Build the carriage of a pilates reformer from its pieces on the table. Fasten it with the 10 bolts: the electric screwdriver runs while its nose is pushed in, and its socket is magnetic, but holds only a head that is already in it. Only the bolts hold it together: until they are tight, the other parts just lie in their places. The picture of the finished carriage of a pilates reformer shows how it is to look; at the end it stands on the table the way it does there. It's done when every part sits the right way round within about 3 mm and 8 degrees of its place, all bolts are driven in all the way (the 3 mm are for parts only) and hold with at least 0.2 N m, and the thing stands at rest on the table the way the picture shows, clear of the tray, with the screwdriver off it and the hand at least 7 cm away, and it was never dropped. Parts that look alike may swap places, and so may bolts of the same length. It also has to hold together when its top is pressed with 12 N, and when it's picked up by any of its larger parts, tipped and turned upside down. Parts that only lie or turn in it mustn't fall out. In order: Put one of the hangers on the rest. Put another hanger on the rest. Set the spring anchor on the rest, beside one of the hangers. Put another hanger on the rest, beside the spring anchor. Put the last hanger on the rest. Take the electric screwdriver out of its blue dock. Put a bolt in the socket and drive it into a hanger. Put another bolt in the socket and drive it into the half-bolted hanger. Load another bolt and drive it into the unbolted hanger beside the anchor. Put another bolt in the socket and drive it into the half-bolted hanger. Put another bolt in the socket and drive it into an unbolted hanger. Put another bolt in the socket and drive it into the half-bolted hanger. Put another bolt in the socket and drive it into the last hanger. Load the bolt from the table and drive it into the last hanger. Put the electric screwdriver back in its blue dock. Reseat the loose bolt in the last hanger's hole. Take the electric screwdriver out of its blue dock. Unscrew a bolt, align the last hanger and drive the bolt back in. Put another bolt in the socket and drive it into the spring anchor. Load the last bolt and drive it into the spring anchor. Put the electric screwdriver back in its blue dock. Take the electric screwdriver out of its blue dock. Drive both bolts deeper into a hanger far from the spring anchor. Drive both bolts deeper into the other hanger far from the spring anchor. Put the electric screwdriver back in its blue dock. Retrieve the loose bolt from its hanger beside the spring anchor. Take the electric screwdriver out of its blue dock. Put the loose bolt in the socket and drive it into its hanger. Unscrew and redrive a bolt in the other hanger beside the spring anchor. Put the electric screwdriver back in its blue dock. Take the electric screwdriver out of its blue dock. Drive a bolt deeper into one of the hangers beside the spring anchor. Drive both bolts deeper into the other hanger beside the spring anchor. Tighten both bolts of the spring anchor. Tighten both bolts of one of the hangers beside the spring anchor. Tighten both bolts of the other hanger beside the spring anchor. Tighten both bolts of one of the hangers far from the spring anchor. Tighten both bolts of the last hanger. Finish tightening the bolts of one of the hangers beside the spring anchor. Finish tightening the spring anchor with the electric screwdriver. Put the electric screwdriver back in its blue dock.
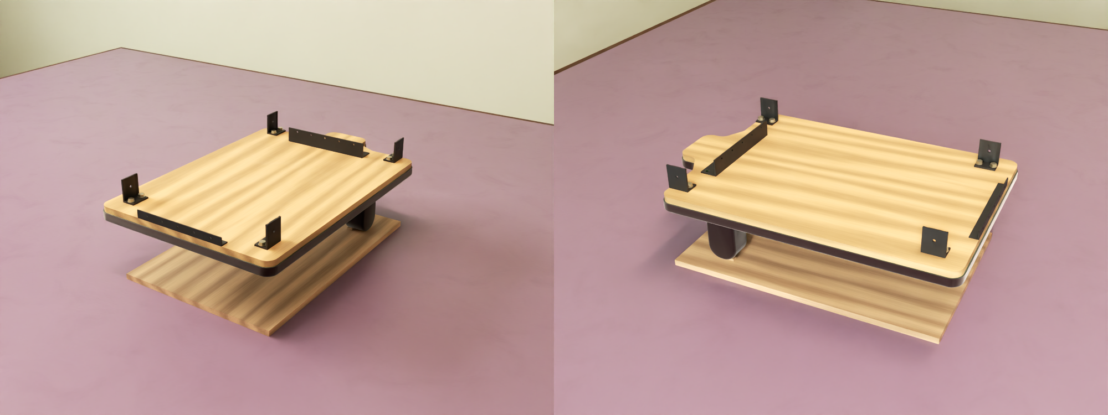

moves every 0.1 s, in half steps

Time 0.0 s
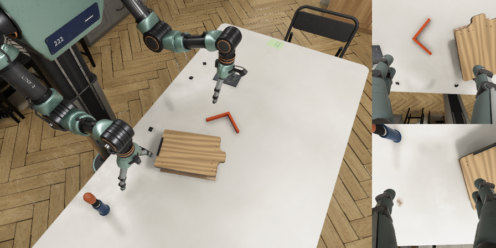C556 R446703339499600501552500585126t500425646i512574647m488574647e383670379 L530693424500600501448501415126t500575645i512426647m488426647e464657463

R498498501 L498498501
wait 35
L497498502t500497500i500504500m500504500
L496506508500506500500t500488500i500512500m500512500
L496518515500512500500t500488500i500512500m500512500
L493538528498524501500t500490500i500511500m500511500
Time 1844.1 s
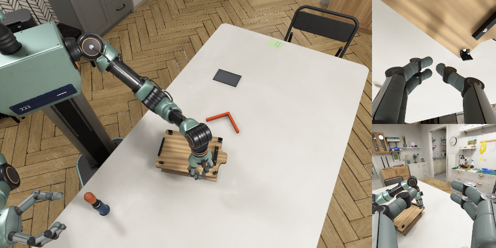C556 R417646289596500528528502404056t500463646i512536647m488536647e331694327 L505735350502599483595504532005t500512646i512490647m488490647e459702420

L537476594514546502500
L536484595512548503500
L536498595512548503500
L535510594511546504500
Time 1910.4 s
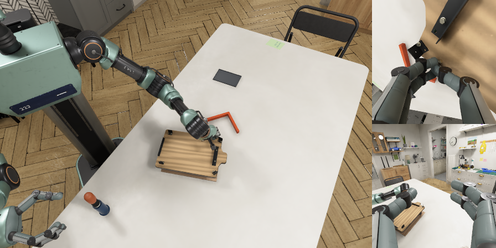C556 R417646289596500528528502404056t500463646i512536647m488536647e331694327 L519747398530589536412540475000t500504644i512499645m488498645e458706443

hold
hold
hold
hold
hold
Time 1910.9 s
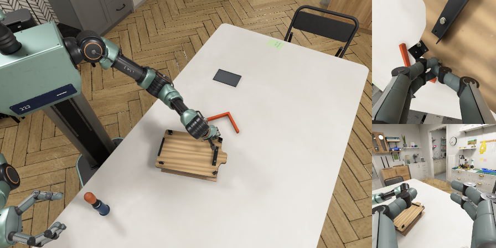C556 R417646289596500528528502404056t500463646i512536647m488536647e331694327 L520747398530589536412540475000t500504644i512499645m488498645e458706443

L498500501t500499500
hold
hold
hold
hold
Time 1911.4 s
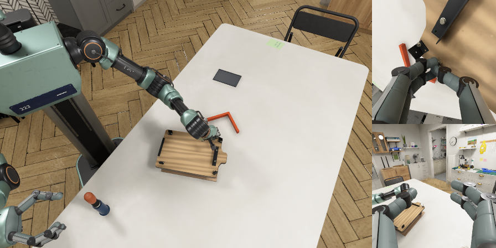C556 R417646289596500528528502404056t500463646i512536647m488536647e331694327 L520748398530589536412540475000t500503644i512499645m488498645e458706443

hold
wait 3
L497498500
hold
L496498498
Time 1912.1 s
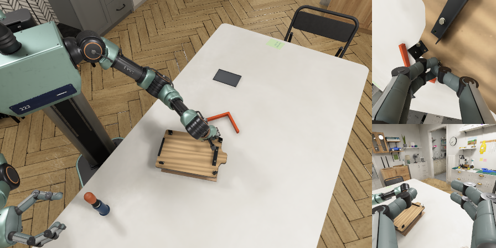C556 R417646289596500528528502404056t500463646i512536647m488536647e331694327 L519748398530589536412540475000t500503644i512499645m488498645e458706443

L495498496
L492498496
L492498496
L493500498
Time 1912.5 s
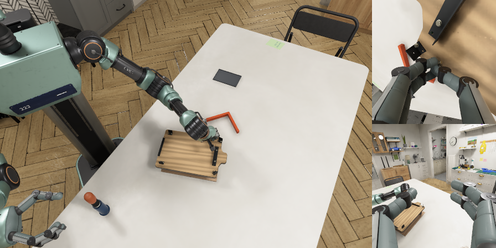C556 R417646289596500528528502404056t500463646i512536647m488536647e331694327 L518748397530589536412540475000t500503644i512499645m488498645e458707442

L494498495
L492498493
L490498493
L490500493
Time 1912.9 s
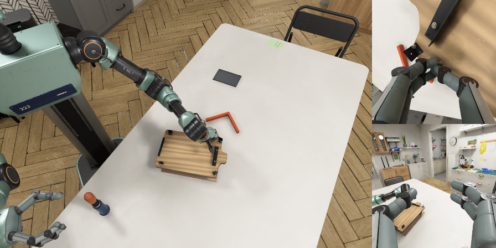C556 R417646289596500528528502404056t500463646i512536647m488536647e331694327 L517748395530589536412540475000t500503644i512498646m488498645e457708441

L490500493
L490500493
L490498493
L492498493
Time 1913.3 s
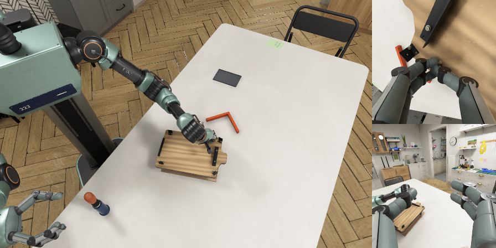C556 R417646289596500528528502404056t500463646i512536647m488536647e331694327 L515748394530589536412540475000t500503644i512498645m488498645e456709439

L491498494
L491498494
L490498493
L490498493
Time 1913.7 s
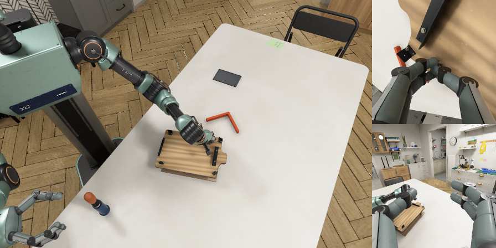C556 R417646289596500528528502404056t500463646i512536647m488536647e331694327 L514748392530589536412540475000t500503644i512498646m488498645e455710438

L490498493i500502499
L490498493i500501500
L490498493
L491498494
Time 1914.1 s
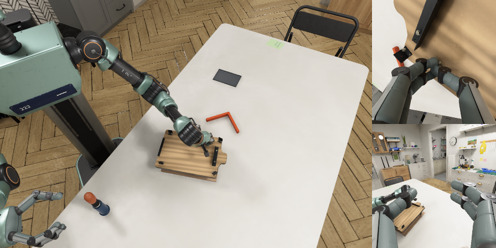C556 R417646289596500528528502404056t500463646i512536647m488536647e331694327 L512748390529589536412540475000t500503644i512499646m488498645e453710436

L494498495
Lm500500501
hold
Lt500501500i500499500
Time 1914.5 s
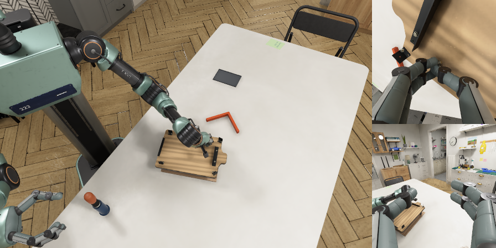C556 R417646289596500528528502404056t500463646i512536647m488536647e331694327 L512747389530589536412540475000t500503644i512499646m488498646e453711435

hold
hold
Lt500499500i500501500
Lm500501499
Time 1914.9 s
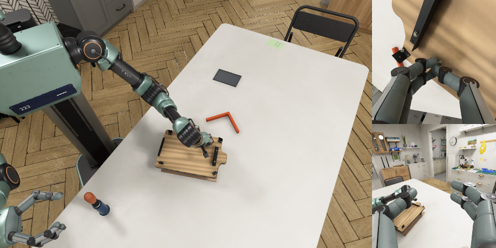C556 R417646289596500528528502404056t500463646i512536647m488536647e331694327 L512748389530589536412540475000t500504644i512498646m488498646e453711435

Li500501500
Lt500500501m500500499
Lt500501500i500499500m500499500
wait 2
Lt500498499i500501499m500501500
Li500502499
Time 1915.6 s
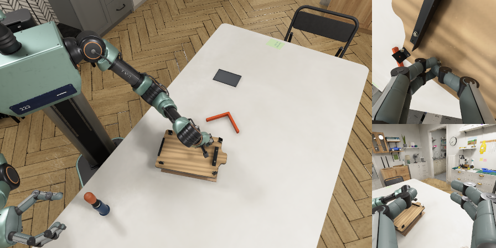C556 R417646289596500528528502404056t500463646i512536647m488536647e331694327 L512748389530589536412540475000t500503644i512498645m488498646e453711435

hold
Li500501500
hold
hold
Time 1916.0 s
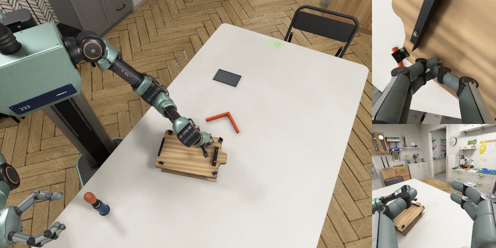C556 R417646289596500528528502404056t500463646i512536647m488536647e331694327 L512748389530589536412540475000t500502644i512498645m488498646e453711435

hold
hold
hold
hold
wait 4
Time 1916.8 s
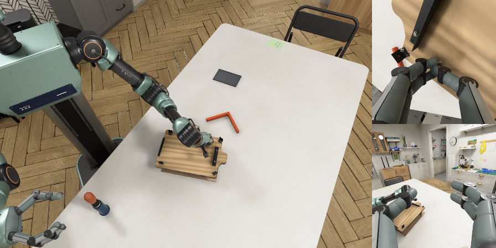C556 R417646289596500528528502404056t500463646i512536647m488536647e331694327 L512747389530589536412540475000t500502644i512498645m488498646e453711435

hold
hold
hold
hold
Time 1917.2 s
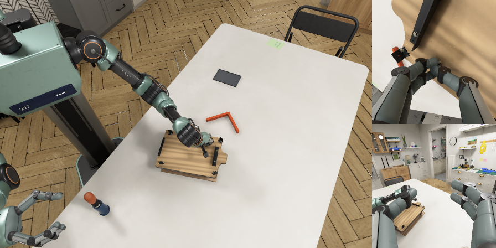C556 R417646289596500528528502404056t500463646i512536647m488536647e331694327 L512748389530589536412540475000t500502644i512498645m488498646e453711435

hold
hold
hold
hold
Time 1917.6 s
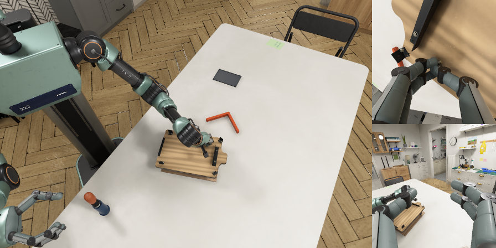C556 R417646289596500528528502404056t500463646i512536647m488536647e331694327 L512748389530589536412540475000t500502644i512498645m488498646e453711435

hold
hold
hold
hold
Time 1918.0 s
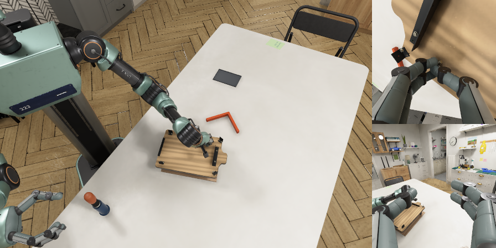C556 R417646289596500528528502404056t500463646i512536647m488536647e331694327 L512747389530589536412540475000t500502644i512498645m488498646e453711435

hold
hold
hold
hold
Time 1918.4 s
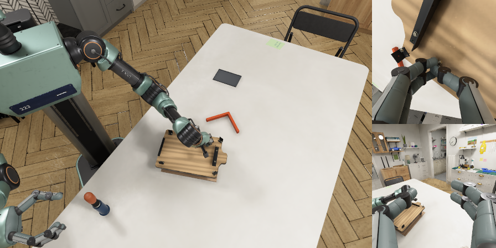C556 R417646289596500528528502404056t500463646i512536647m488536647e331694327 L512747389530589536412540475000t500502644i512498645m488498646e453711435

hold
hold
hold
hold
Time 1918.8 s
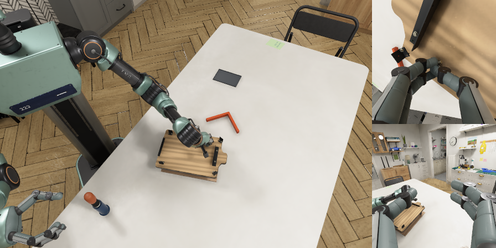C556 R417646289596500528528502404056t500463646i512536647m488536647e331694327 L512748389530589536412540475000t500502644i512498645m488498646e453711435

hold
hold
hold
hold
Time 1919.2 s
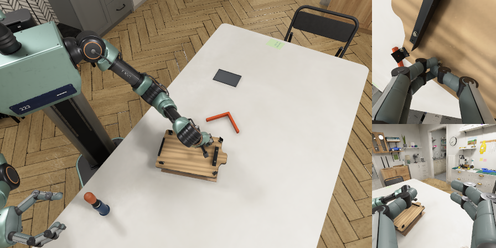C556 R417646289596500528528502404056t500463646i512536647m488536647e331694327 L512747389530589536412540475000t500502644i512498645m488498646e453711435

Lt500499500i500501500m500502500
Lt500491496i500507497m500507497
L500496503t500485492i500512494m500512494
L500490503t500492495i500508496m500507496
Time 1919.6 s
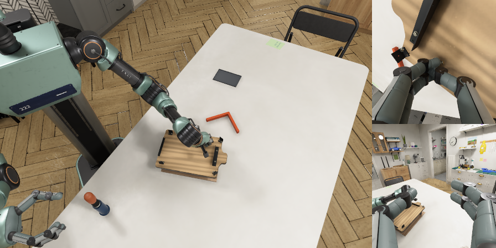C556 R417646289596500528528502404056t500463646i512536647m488536647e331694327 L512747390529589536412540475000t500494640i512504643m488505643e453711435

L500482503t500501500i500500499m500499500
L500478500500502500500t500508504i500493503m500493503
L500484500500504500500t500515505i500486504m500486504
Lt500520505i500482504m500482504
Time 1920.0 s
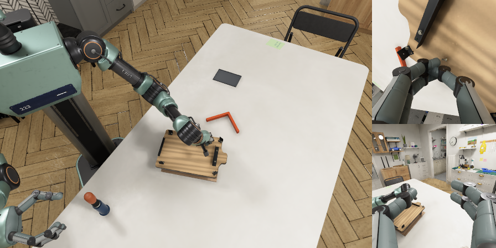C556 R417646289596500528528502404056t500463646i512536647m488536647e331694327 L512744389530589535411539476000t500498641i512501643m488501643e454710436

Lt500521506i500483503m500483503
Lt500517505
Lt500514504
Lt500503499
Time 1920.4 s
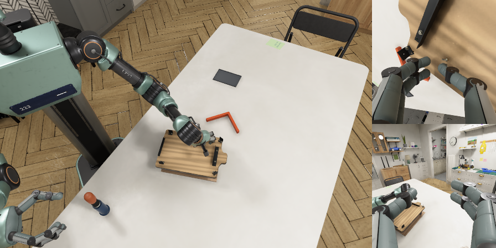C556 R417646289596500528528502404056t500463646i512536647m488536647e331694327 L512744389530589536411539477013t500516646i512486646m488486646e454710436

hold
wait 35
L498498501500502503500
L501498502500508503500
L505498504500516503500
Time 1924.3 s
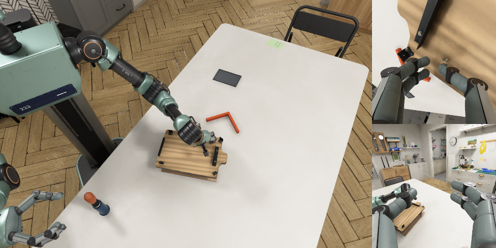C556 R417646289596500528528502404056t500463646i512536647m488536647e331694327 L513745389530589534410538480013t500516645i512485646m488485646e454710436

L505500504499522506500
L506498505499526508500
L506498505499528508500
L506498505499528508500
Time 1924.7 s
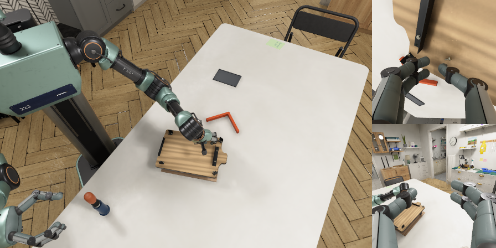C556 R417646289596500528528502404056t500463646i512536647m488536647e331694327 L514745390531591528406533497013t500516645i512485646m488485646e456708441

L508498504499528508500
L509498506499528508500
L508498507498528507500
L506498505498528507500
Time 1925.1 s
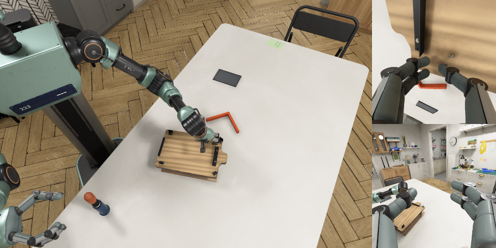C556 R417646289596500528528502404056t500463646i512536647m488536647e331694327 L516745391531593521405528516013t500516645i512485646m488485646e459706446

L508498504499526508500
L508498504499526508500
L508498504499528508500
L508498504499528508500
